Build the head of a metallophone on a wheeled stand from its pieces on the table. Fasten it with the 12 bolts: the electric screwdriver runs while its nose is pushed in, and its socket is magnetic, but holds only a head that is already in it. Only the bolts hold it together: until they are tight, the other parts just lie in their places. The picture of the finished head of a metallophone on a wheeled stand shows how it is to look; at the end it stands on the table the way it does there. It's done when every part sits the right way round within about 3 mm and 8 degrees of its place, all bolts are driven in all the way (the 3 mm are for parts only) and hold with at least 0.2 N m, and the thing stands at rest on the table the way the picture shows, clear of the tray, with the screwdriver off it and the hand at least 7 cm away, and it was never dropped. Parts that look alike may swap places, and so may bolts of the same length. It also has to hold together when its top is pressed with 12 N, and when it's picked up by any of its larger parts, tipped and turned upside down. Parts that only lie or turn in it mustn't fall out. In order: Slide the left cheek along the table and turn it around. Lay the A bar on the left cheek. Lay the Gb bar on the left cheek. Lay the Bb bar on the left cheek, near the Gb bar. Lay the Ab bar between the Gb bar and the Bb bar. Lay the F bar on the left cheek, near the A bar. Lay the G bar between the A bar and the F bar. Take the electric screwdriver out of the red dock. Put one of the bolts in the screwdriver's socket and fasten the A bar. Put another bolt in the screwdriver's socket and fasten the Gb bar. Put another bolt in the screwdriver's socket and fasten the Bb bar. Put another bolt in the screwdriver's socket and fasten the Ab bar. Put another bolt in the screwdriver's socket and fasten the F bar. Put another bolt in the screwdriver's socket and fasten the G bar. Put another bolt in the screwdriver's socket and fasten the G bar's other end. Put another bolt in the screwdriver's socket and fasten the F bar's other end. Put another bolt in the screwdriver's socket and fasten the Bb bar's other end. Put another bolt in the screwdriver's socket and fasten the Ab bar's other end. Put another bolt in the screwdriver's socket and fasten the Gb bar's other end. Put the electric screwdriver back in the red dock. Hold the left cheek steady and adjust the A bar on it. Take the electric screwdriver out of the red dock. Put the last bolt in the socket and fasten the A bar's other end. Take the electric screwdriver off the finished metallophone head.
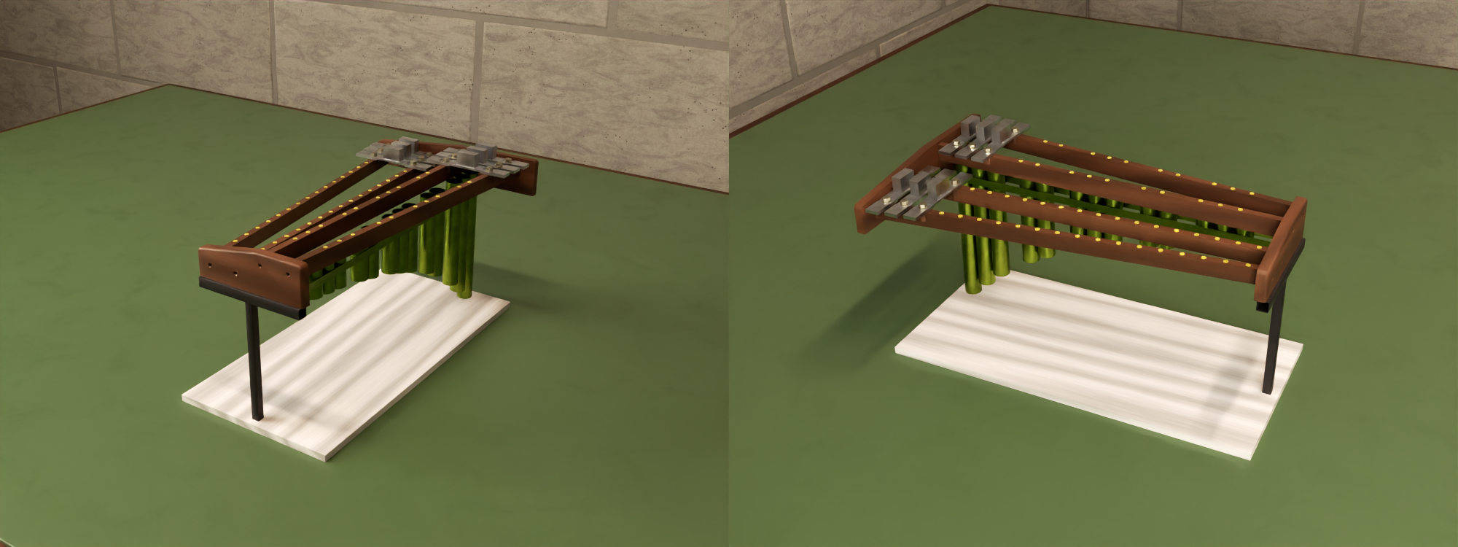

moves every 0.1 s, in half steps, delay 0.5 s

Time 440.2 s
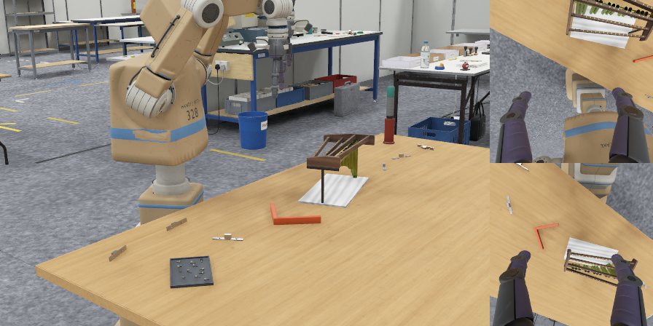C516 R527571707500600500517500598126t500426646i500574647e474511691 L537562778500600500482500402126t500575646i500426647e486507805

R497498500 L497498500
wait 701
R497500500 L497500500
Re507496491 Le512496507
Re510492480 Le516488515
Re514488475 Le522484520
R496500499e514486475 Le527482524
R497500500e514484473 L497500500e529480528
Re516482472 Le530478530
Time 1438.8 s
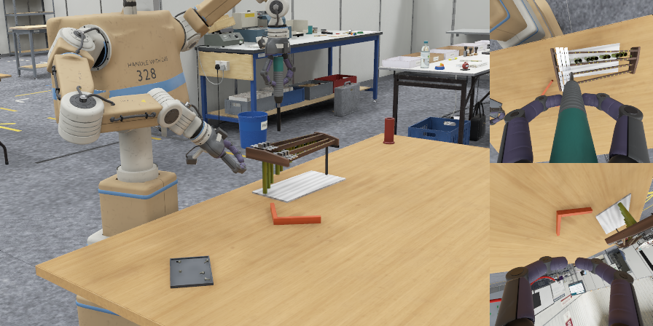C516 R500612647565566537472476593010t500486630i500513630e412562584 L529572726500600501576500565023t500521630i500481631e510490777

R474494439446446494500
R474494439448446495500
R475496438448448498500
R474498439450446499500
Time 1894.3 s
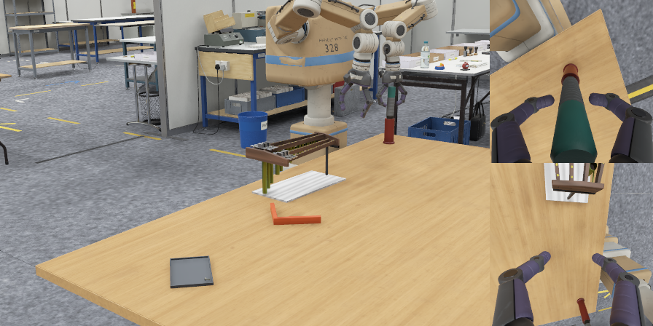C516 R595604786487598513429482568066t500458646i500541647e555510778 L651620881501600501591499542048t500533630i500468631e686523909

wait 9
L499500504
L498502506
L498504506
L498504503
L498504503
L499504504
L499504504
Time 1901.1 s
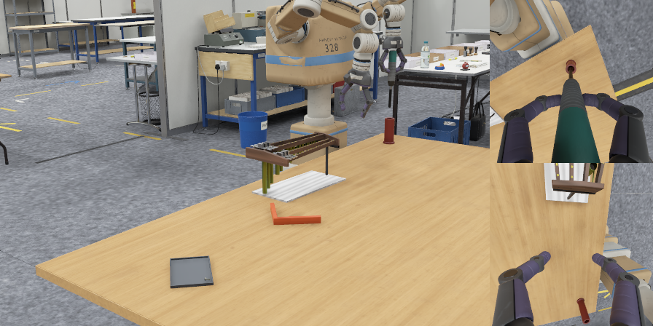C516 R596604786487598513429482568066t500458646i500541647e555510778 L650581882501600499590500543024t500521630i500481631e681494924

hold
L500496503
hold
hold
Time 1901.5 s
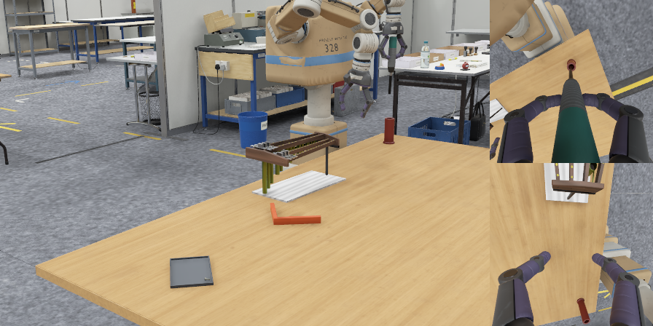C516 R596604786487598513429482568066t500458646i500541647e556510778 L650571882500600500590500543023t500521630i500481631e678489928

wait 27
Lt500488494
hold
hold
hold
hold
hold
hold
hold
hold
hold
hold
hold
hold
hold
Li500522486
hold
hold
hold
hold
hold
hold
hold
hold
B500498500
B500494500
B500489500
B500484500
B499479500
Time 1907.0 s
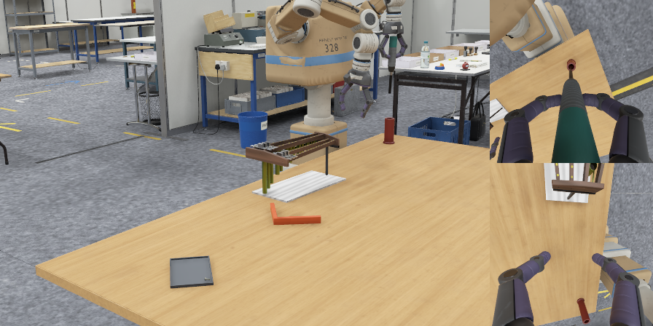C516 R596604786487598513429482568066t500458646i500541647e555510778 L650571882500600500590500543023t500522630i500481631e678489928

B499475500
B499470500
B499465500
B499461499
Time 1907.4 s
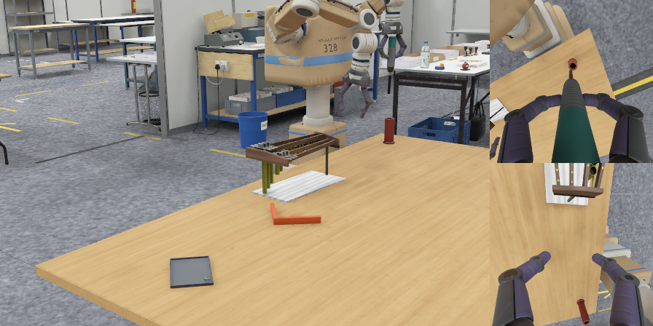C516 R593604783487598513429482568066t500458646i500541647e553510775 L648572879500600500590500543023t500522630i500481631e675489925

B499457499
B499453500
B499450500
B499446500
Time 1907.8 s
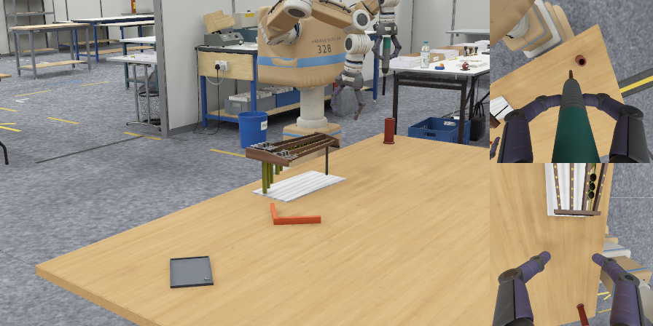C516 R585604774487598513429482568066t500458646i500541647e545510766 L639572870500600500590500543023t500522630i500481631e667489915

B499442500
B499438499
B498437499
L498496503 B498433500
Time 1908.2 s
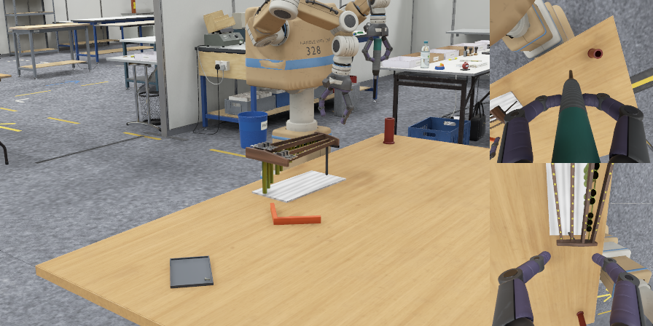C516 R572604759487598513430482569066t500458646i500541647e532510752 L626571855500600500591500543023t500522630i500481631e654489901

B498431500
B498430499
B498429499
B499426500
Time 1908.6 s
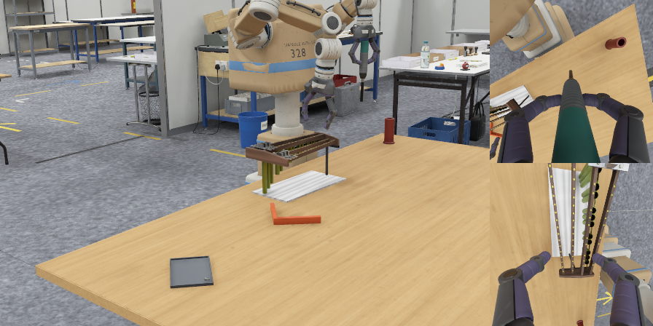C516 R553604738487598513430482569066t500458646i500541647e515510733 L607572833500600500591500542023t500522630i500481631e638489881

B499427500
B498426499
B498424499
B498425500
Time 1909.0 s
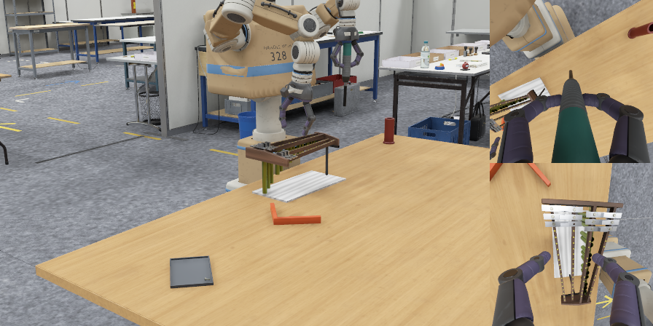C516 R535604718487598513430482569066t500458646i500541647e495510710 L590571813500600500591500542023t500522630i500481631e618489859

B498426500
B498426499
B498427499
B499430500
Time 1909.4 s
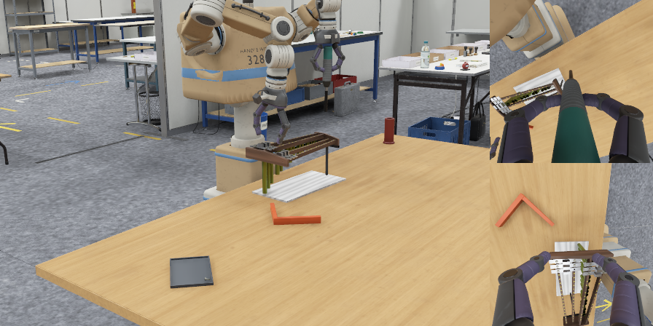C516 R514604695487598513430482569066t500458646i500541647e474510687 L569571790500600500591500542023t500522630i500481631e597489835

B499429500
B498431499
B498435499
B499436500
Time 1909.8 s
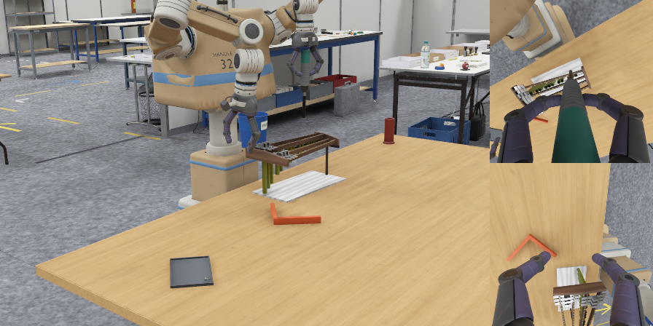C516 R493604671487598513430482569066t500458646i500541647e453510664 L548571766500600500591500542023t500522630i500481631e577489812

B499439500
B498442500
B498445500
B499449500
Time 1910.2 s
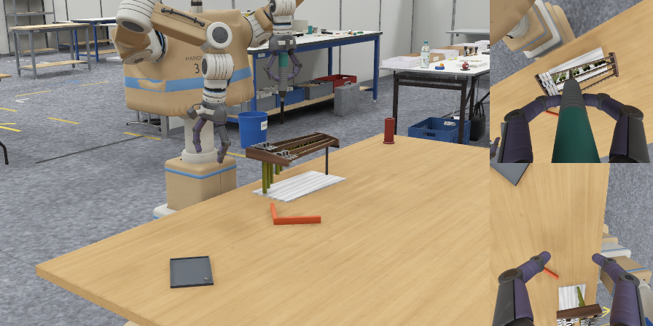C516 R474604649487598513430482569066t500458646i500541647e434510642 L529571744500600500591500542023t500522630i500481631e557489790

B499453499
B499457499
B499461500
B499465500
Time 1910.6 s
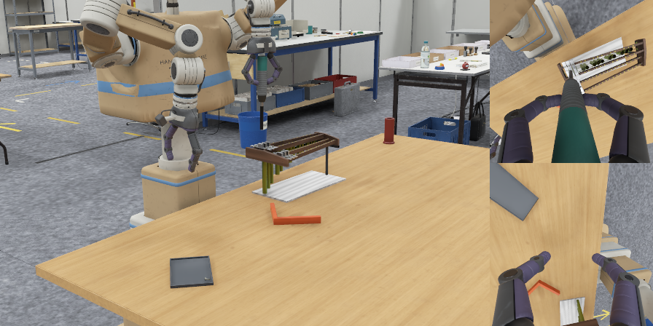C516 R457604631487598513430482569066t500458646i500541647e417510624 L512571726500600500591500542023t500522630i500481631e541489772

B499470500
B500475500
B500480500
B500484500
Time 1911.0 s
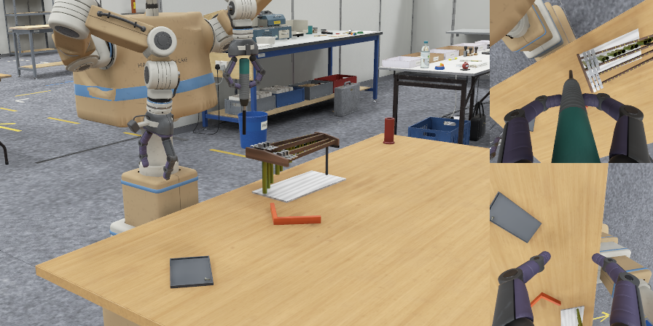C516 R445604617487598513430482569066t500458646i500541647e405510610 L500571712500600500591500542023t500522630i500481631e529489758

B500489500
B500494500
B499498504
B500500516
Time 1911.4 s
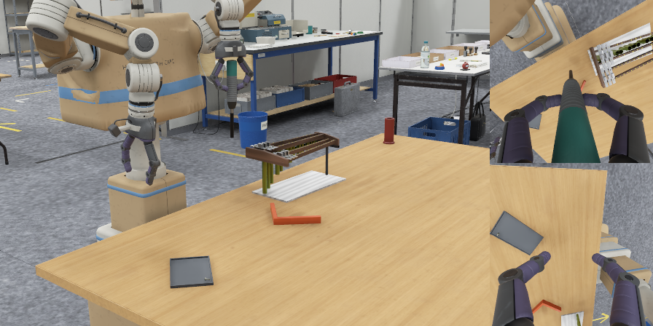C516 R437604609487598513430482569066t500458646i500541647e398510602 L493571704500600500591500542023t500522630i500481631e521489750

B500500534
B500500550
B500500560
B500500560
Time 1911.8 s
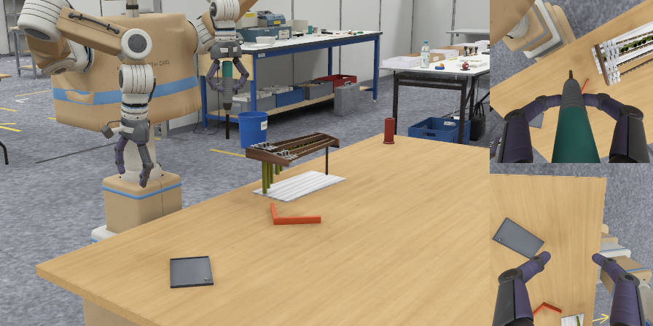C516 R436604606487598513430482569066t500458646i500541647e396510599 L491571702500600500591500542023t500522630i500481631e519489748

B500500554
B500501543
Lt500488495 B500501524
hold
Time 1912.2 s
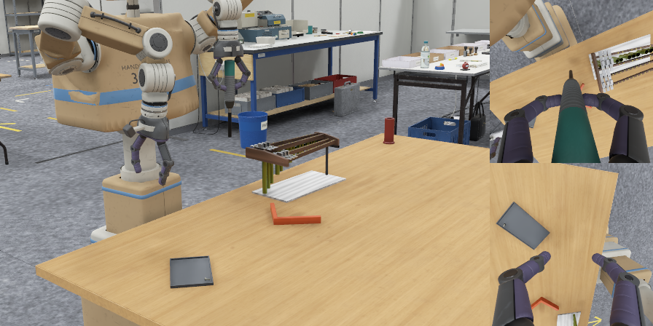C516 R451604610485598511421482559066t500458646i500541647e412510597 L493571711500600500584500554023t500522630i500481631e515489760

hold
hold
hold
hold
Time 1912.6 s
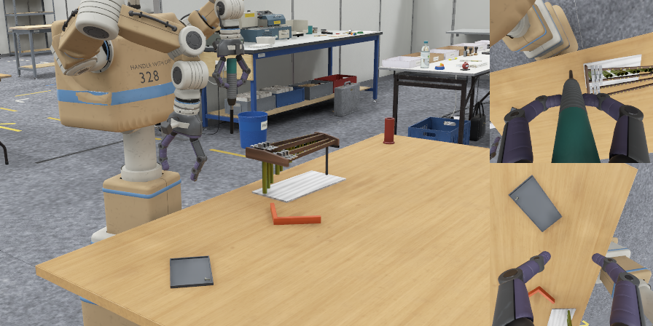C516 R465604615484598509415482549066t500458646i500541647e427510597 L494571721500600500577500564023t500522630i500481631e509489772

hold
hold
hold
hold
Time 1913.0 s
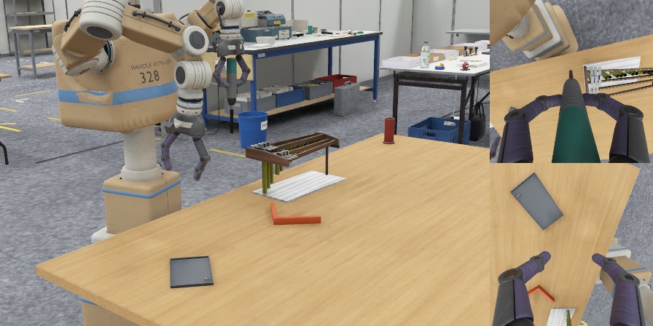C516 R464604615484598509415482549066t500458646i500541647e428510597 L494571720500600500577500564023t500522630i500481631e509489772

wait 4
Rt500496501i500504501
Rt500486503i500514502
Rt500475502i500525502
Rt500474499i500526499
Rt500481498i500520498
Rt500490498
Rt500496499
hold
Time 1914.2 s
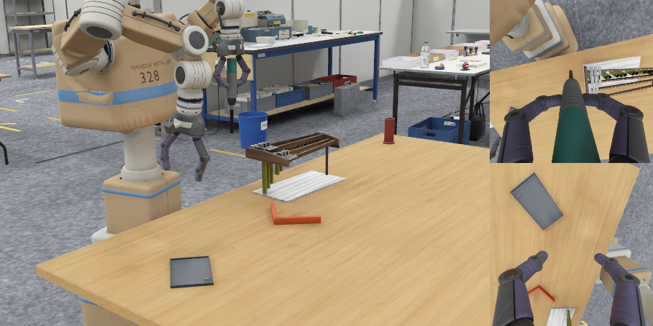C516 R464604615484598509415482549093t500445649i500554649e428510597 L494571720500600500577500564023t500522630i500481631e509489772

hold
hold
hold
hold
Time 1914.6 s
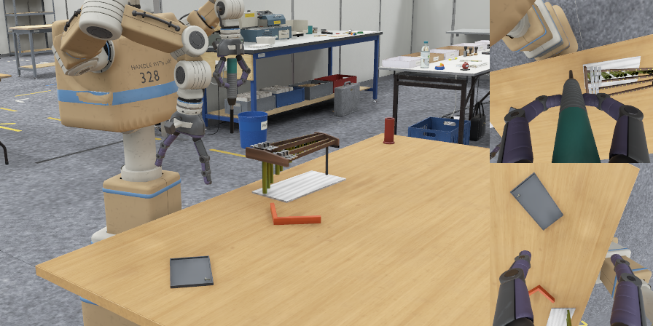C516 R464604615484598509415482549126t500426646i500574647e428510597 L494571720500600500577500564023t500522630i500481631e509489772

hold
Rt500501500i500499500
R505510491498510499500t500512500i500488500
R512532474494526498500t500512500
R520554455488542496500t500511499i500490499e510548487
R524570443486554495500t500507499i500490499
R526576437488560493500t500506500i500489500
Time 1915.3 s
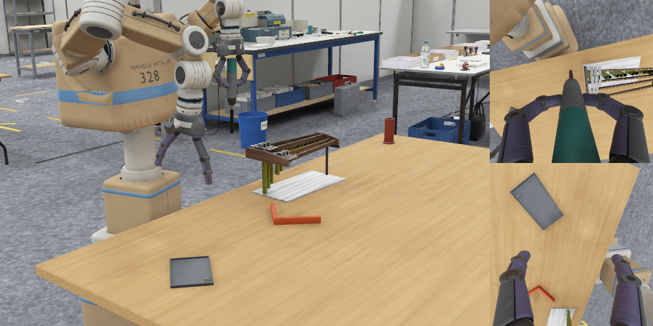C516 R465604614484598509415482550126t500426646i500573647e428510597 L494571720500600500577500564023t500522630i500481631e509489772

R527576435486562492500t500506500i500488500e510570490
R528574438487560490500t500506500i500488500
R524572440490558490500t500507500i500488496
R522564449490552490500t500507500i500488491
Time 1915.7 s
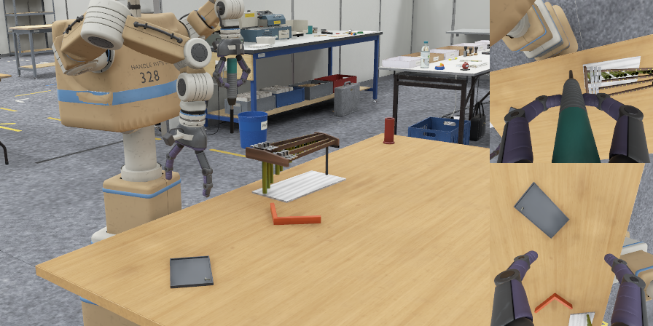C516 R470617604489599507435488575101t500440646i500558647e429519595 L494571720500600500577500564023t500522630i500481631e509489772

R518554461492542491500t500508500i500486484
R511532476495526494500t500508497i500489487
R505512491497512498500t500508494i500490492
Rt500508491i500490498
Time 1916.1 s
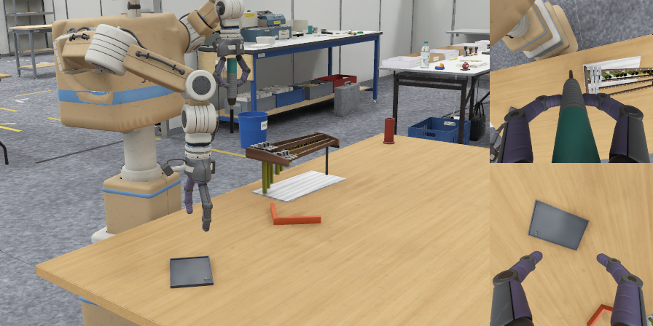C516 R475631592496600504467495594081t500447646i500545646e431532594 L494571720500600500577500564023t500522630i500481631e510489772

Rt500511488i500488500
Rt500511490i500488500
Rt500509493i500490500
Rt500507497i500495499
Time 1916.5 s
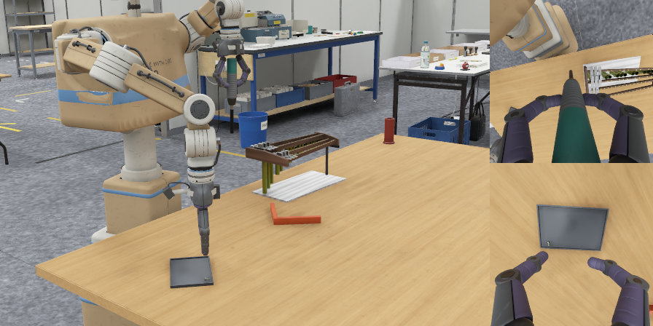C516 R478639586499600501487499599056t500457643i500530631e433539595 L494571720500600500577500564023t500522630i500481631e510489772

Rt500505499i500496500
Rt500505500
Rt500513500
Rt500504499i500496498
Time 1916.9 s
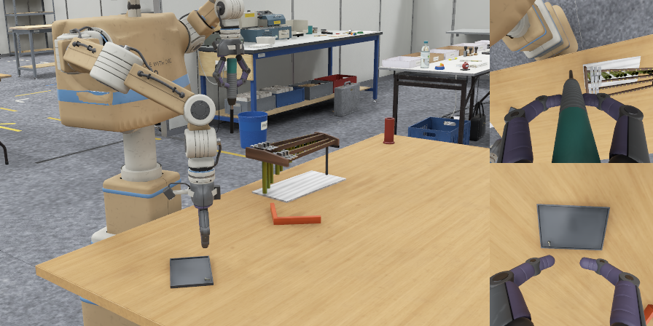C516 R478639586499600500488500599030t500470631i500517631e433539595 L494571720500600500577500564023t500522630i500481631e510489772

Rt500507497i500489494
Rt500509494i500483489
Ri500487492
Rt500507498i500494497
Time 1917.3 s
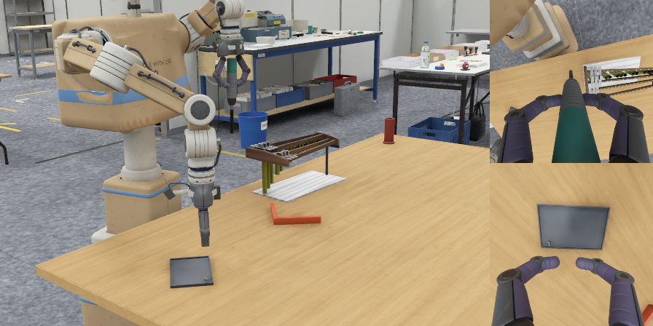C516 R478639586500600500488500599019t500478630i500513631e433539595 L494571720500600500577500564023t500522630i500481631e510489772

Rt500499504i500512507
hold
Rt500498503
hold
